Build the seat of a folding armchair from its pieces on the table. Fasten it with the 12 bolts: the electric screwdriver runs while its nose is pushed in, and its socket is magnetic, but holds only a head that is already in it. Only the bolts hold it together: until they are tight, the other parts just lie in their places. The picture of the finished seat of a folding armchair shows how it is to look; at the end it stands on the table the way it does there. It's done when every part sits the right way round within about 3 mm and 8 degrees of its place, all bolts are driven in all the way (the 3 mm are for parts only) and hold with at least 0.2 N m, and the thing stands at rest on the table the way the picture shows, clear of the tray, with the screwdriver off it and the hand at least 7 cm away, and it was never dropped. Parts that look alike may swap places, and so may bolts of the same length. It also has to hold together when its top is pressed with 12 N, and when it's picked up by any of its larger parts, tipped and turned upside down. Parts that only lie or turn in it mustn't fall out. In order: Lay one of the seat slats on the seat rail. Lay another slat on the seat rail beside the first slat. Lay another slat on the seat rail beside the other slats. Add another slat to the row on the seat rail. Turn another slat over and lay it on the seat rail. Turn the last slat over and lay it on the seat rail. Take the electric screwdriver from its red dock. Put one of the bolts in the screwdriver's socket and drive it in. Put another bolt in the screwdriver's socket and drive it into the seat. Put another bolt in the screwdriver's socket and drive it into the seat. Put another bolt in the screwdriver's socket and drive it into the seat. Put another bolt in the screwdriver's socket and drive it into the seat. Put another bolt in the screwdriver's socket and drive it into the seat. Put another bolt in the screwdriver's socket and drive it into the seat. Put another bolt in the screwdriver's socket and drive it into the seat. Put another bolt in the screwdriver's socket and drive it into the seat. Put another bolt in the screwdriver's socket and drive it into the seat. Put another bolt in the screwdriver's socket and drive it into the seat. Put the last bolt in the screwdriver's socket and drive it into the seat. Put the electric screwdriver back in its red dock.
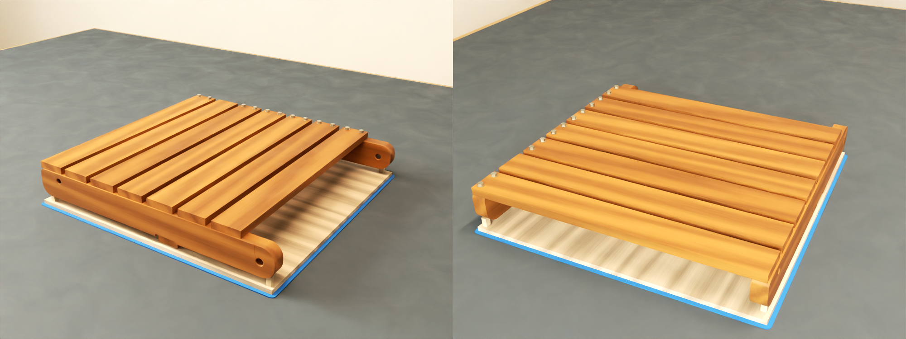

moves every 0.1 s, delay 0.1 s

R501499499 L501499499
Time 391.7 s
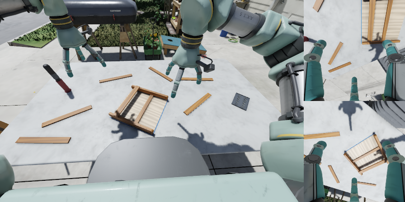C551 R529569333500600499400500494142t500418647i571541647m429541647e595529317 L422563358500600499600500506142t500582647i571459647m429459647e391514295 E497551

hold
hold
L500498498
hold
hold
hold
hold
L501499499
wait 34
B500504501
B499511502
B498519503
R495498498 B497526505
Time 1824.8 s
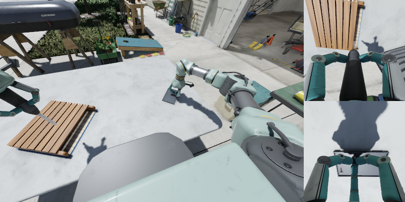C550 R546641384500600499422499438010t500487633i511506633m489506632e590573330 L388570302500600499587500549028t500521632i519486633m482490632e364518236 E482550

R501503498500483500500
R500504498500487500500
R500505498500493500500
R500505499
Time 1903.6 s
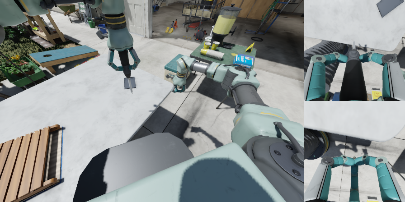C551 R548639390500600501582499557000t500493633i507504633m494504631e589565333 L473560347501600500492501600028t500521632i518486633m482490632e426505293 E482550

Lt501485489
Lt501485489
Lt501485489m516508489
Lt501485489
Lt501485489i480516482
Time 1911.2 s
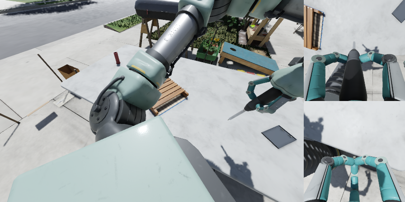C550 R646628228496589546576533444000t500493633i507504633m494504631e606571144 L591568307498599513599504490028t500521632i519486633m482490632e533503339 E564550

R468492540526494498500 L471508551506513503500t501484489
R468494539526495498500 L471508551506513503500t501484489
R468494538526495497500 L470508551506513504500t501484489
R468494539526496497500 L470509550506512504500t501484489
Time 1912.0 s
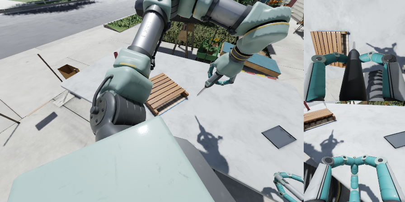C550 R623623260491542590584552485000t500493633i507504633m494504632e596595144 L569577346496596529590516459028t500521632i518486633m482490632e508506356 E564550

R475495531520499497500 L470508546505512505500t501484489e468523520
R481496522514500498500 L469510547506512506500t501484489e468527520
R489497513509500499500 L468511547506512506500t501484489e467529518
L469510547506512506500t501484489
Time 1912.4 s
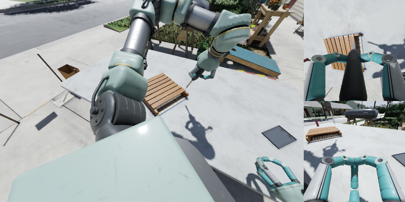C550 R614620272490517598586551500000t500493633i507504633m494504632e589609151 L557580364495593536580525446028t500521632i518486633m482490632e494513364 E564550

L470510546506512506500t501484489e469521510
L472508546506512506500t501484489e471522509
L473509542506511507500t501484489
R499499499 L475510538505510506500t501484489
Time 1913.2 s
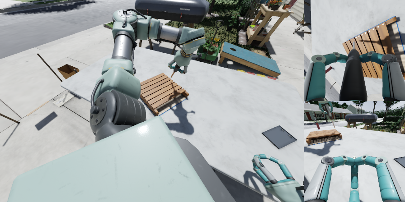C550 R613620274490514599586550502000t500493633i507504633m494504632e588612152 L539591395493587548558543431028t500521632i518486633m482490632e473530370 E564550

L499504498t501484489
Lt501484489
L499498498t501484489
Lt501484489
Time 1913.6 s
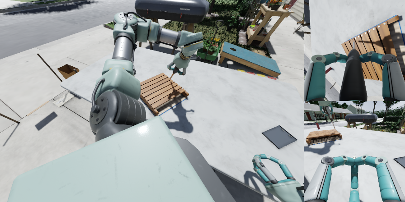C550 R613620274490514599586550502000t500493633i507504633m494504632e587612152 L538594395493587549558543431028t500521632i518486633m482490632e473531370 E564550

Lt501484489
Lt501484489
Lt501484489
Lt501484489
Lt501484489
Lt501484489
Lt501484489
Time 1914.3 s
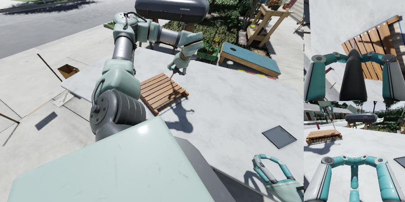C550 R613620274490514599586550502000t500493633i507504633m494504632e588612152 L538594395493587549558543431028t500521632i518486633m482490632e473531370 E564550

Lt501484489
Lt501484489
Lt501484489
Lt501484489
Lt501484489
Lt501484489
Lt501484489
Lt501484489
Lt501484489
Lt501484489
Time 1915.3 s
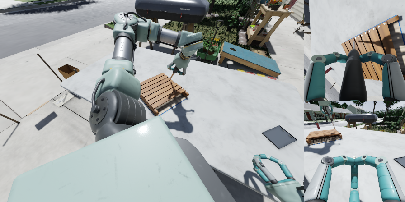C550 R613620274490514599586550502000t500493633i507504633m494504632e588612152 L538594395493587549558543431028t500521632i518486633m482490632e473531370 E564550

Lt501484489
Lt501484489
Lt501484489
Lt501484489
Lt501484489
Lt501484489
Lt501484489
Lt501484489
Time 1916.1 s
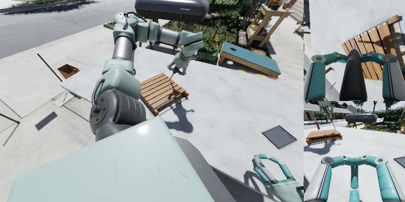C550 R613620274490514599586550502000t500493633i507504633m494504632e588612152 L538594395493587549558543431028t500521632i518486633m482490632e473531370 E564550

Lt501484489
Lt501484489
Lt501484489
Lt501484489
Lt501484489
Lt501484489
Lt501484489
Lt501484489
Lt501484489
Lt501484489
Lt501484489
Lt501484489
Lt501484489
Lt501484489
Lt501484489
Lt501484489
Lt501484489
Lt501484489
Lt501484489
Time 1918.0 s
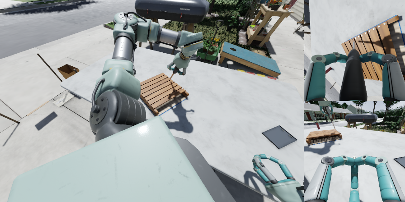C550 R613620274490514599586550502000t500493633i507504633m494504632e588612152 L538594395493587549558543431028t500521632i518486633m482490632e473531370 E564550

Lt501484489
Lt501484489
Lt501484489
Lt501484489
Lt501484489
Lt501484489
L499498499t501484489
L499498500t501484489i480517483
L499499502t501484489
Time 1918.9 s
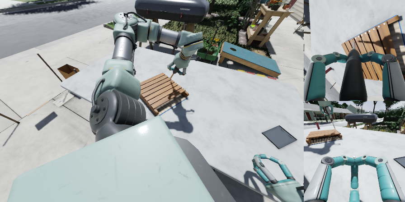C550 R613620274490514599586550502000t500493633i507504633m494504632e588612153 L538594395493587549558543431028t500521632i518486633m482490632e473531370 E564550

L500500503i481516483m515509489
L500500504501500499500
L500500504t501484489i480516483
L499500504t501484488i480517482
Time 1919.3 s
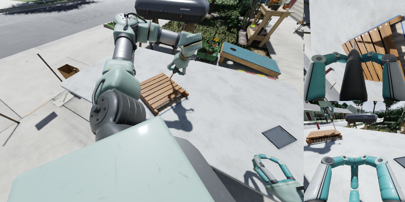C550 R613620274490514599586550502000t500493633i507504633m494504632e588612152 L539595397494587549559543431028t500521632i518486633m482490632e473532370 E564550

L499500503t501484488
L500500503t501484489i481516483
L500500503500501499500t501484488
L500499502t501484488i480517482
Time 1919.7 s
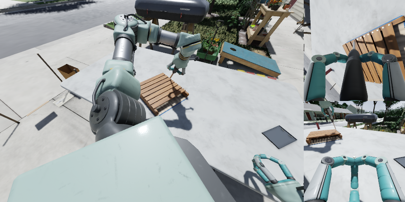C550 R613620274490514599586550502000t500493633i507504633m494504632e588612152 L539596399494587549559543431028t500521632i518486632m482490632e473533370 E564550

L500498501t501484488
L500498500501500500500t501484488m516508489
Lt501484488i481516483
L499497498
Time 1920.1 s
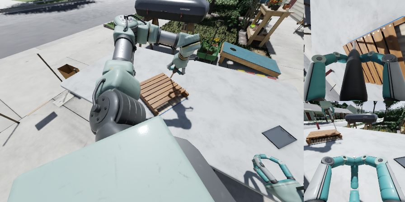C550 R613620274490514599586550502000t500493633i507504633m494504632e588612152 L539596400495587550558543431028t500521632i518486632m482490632e473533370 E564550

hold
Lt501484489
Lt501484489
Lt501484489
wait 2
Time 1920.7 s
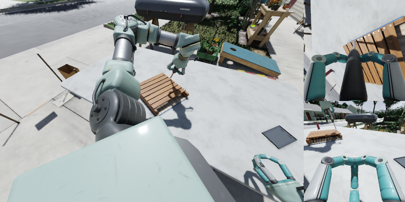C550 R613620274490514599586550502000t500493633i507504633m494504632e588612152 L539596400495587550558543431028t500521632i518486632m482490632e473533370 E564550

hold
hold
hold
hold
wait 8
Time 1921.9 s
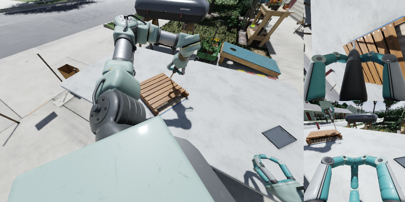C550 R613620274490514599586550502000t500493633i507504633m494504632e588612152 L539596400495587550558543431028t500521632i518486632m482490632e473533370 E564550

hold
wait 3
Li481517483
hold
L500498497
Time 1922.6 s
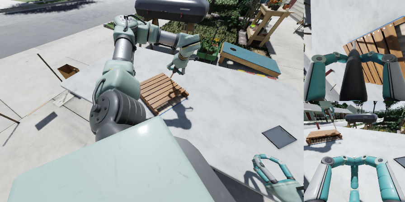C550 R613620274490514599586550502000t500493633i507504633m494504632e588612152 L539596400495587550558543431028t500521632i518486632m482490632e473533370 E564550

L502499497t501484489
L502499496t501484489i481516484
Lt501484489
L499498496
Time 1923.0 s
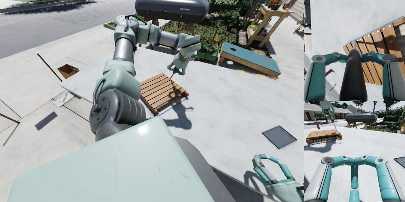C550 R613620274490514599586550502000t500493633i507504633m494504632e588612152 L539597400495587550558543431028t500521632i518486633m482490632e473533371 E564550

Li481517483
L499499497
L500499497
L500499498499500500500t501484489i481516484
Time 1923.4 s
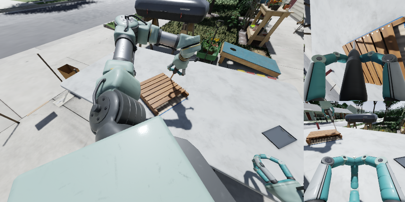C550 R613620274490514599586550502000t500493633i507504633m494504632e588612152 L539597399495587550558543431028t500521632i518486633m482490632e473533371 E564550

L499497499498500500500
L498495504495500500500
L498492509491500499500
L497490515487500498500t501484488i482516484
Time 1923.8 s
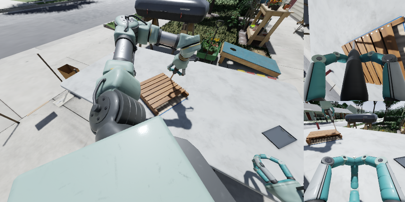C550 R613620274490514599586550502000t500493633i507504633m494504632e587612152 L539597400495588547558541430028t500521632i518486632m482490632e473533371 E564550

L497489519485500498500t501484488
L497490521484500498500
L498491523483500499500t501484488i482516485
L498492524482500498500t501483488
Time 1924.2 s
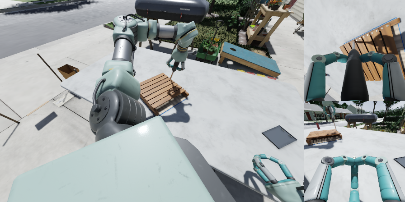C550 R613620274490514599586550502000t500493633i507504633m494504632e588612153 L539594407497595530559526424028t500522632i519487632m482490632e473533371 E564550

L497493525483500498500
L496495523485500498500t501483488i482515485
L496495519487500498500t501484488
L497496512491500499500m515508490
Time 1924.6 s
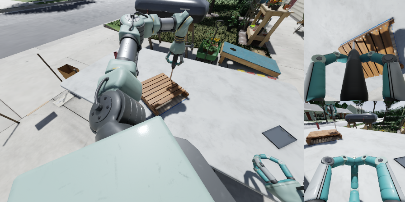C550 R613620274490514599586550502000t500493633i507504633m494504632e588612152 L538593416499600508560507420028t500521632i519487633m482490632e480532370 E564550

hold
Lt501484488i481516484
hold
Li482515485
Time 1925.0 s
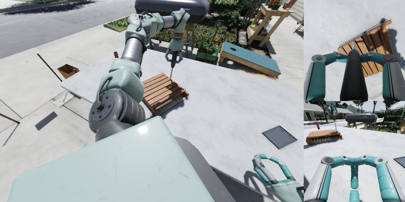C550 R613620274490514599586550502000t500493633i507504633m494504632e587612152 L537593419500600500560500420028t500521632i519487633m482490632e486533370 E564550

hold
Lt501484489
Lt501484489
Lt501484489
Lt501484489
L499498499t501484489
L499499499t501484489m515509490
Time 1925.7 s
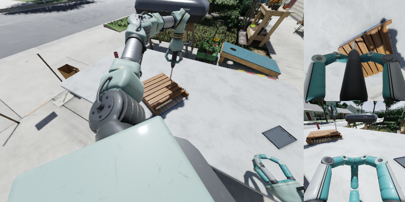C550 R613620274490514599586550502000t500493633i507504633m494504632e587612152 L537593419500600500560500420028t500521632i519486633m482490632e486533370 E564550

L499500498500499499500t501484489i481516484
L499501498t501484489
L499501498t501484489
L499501498t501484489
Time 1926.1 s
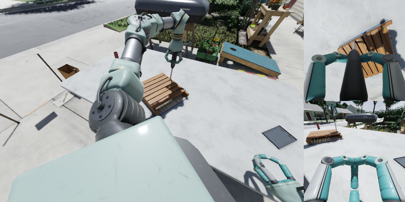C550 R613620274490514599586550502000t500493633i507504633m494504632e588612152 L537594419501600500560500420028t500521632i519487633m482490632e485533370 E564550

L499497498t501484489i481515484
Lt501484489i482515485
Lt501484488i481515484
Lt501484489
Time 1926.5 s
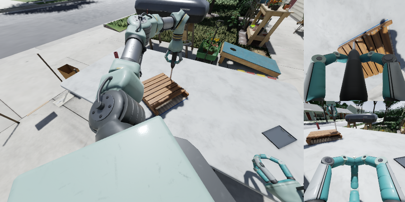C550 R613620274490514599586550502000t500493633i507504633m494504632e588612152 L537594419501600500560500420028t500521632i519486633m482490632e485533371 E564550

Lt501484489
Lt501484489
Lt501484489
Lt501484489
Lt501484489
Lt501484489
Lt501484489
Lt501484489
Lt501484489
Lt501484489
Lt501484489
Lt501484489
Lt501484489
Lt501484489
Lt501484489
Lt501484489
Lt501484489
Lt501484489
Lt501484489
Lt501484489
Lt501484489
Lt501484489
Lt501484489
Lt501484489
L500499498t501488492i485512489m511507493
L500501498t500496498i494505497m504503498
L499504498t500501500i499500500m501500500
L498507499t500499500
